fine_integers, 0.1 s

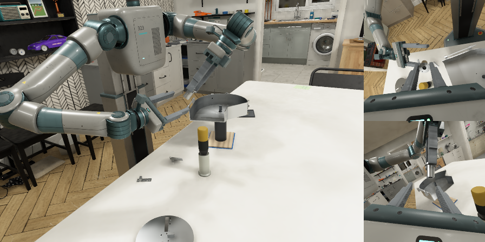R 421 -230 246, 18 98 -4, 80 -17 -58, 76. L 477 -209 301, -51 -40 -76, -16 91 -37, 34. Base. Camera 924 -928 563, -52 74 -42, 83 55 -8
42135,-23004,24579,-15558,-6347,-8662,7627,47700,-20867,30078,667,-25211,5527,3424,0,0,0

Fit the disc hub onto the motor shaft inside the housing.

42092,-22945,24478,-15540,-6348,-8650,7627,47123,-20262,30282,1605,-26024,7404,0,-4,2,1
